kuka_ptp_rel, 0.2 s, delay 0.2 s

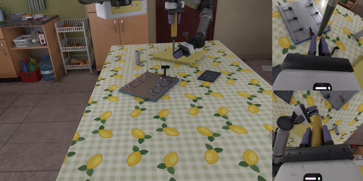R joints 91 -4 -89 95 91 -91 -68, 388 151 327, 0 0 -100, -21 -98 0, 31. L joints 52 58 -91 104 145 -39 -103, 391 167 121, -10 -91 -40, -99 10 0, 11. Torso joints 390. Base. Camera 1434 -613 571, -80 38 -47, 46 89 -6

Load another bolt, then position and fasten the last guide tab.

R: PTP_REL {A1 1.72, A2 2.08, A3 -0.08, A4 1.79, A5 1.74, A6 0.34, A7 1.25}
R: GRIP(0.0)
L: PTP_REL {A1 1.91, A2 1.04, A3 -1.37, A4 0.78, A5 -0.32, A6 -0.67, A7 4.96}
L: GRIP(43.5)
SET_torso({t1 -6.0})
